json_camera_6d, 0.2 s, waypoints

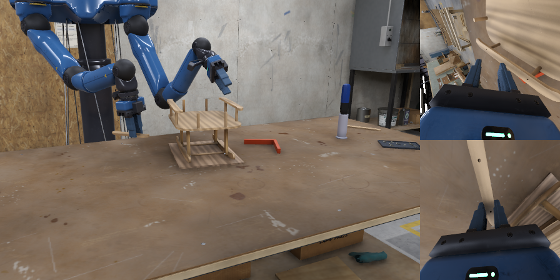R -266 -26 1284, 12 95 30, 57 -31 76, 21. L 61 -195 1317, 43 78 -46, -3 52 85, 38. Base. Camera 406, 0 -96 -26
{"right": {"position": [-0.266, -0.026, 1.284], "rotation": [-0.814, -0.083, 0.575, 0.569, -0.312, 0.761], "gripper": 0.021}, "left": {"position": [0.061, -0.195, 1.317], "rotation": [-0.905, 0.347, -0.248, -0.032, 0.524, 0.851], "gripper": 0.038}, "base": [0.000, 0.000, 0.000]}

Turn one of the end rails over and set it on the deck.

{"right": {"position": [-0.283, -0.040, 1.263], "rotation": [-0.870, 0.033, 0.493, 0.421, -0.471, 0.775], "gripper": 0.000}, "left": {"position": [0.011, -0.191, 1.295], "rotation": [-0.957, 0.166, -0.239, -0.110, 0.555, 0.824], "gripper": 0.038}, "base": [0.000, 0.000, 0.000]}
